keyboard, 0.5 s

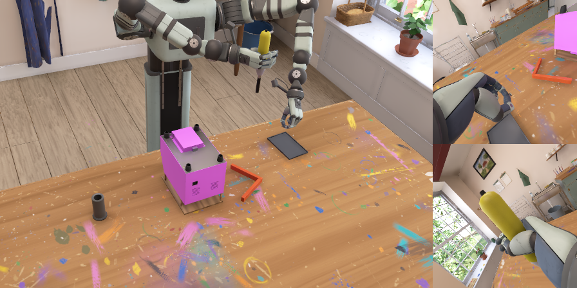R 239 737 1383, 94 -3 35, 35 0 -94, 0, tips 11 48 96, 17 37 103, 4 32 100, -10 37 100. L 327 1082 1454, -40 90 -20, -37 4 93, 0, tips 15 -34 90, 16 -44 91, 5 -38 53, -8 -36 47. Base. Camera 1218, 4 63 78, 100 -7 0

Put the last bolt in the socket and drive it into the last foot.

R> thumb -1 0 0 L> a10 r14 s13 k3 q2 j10
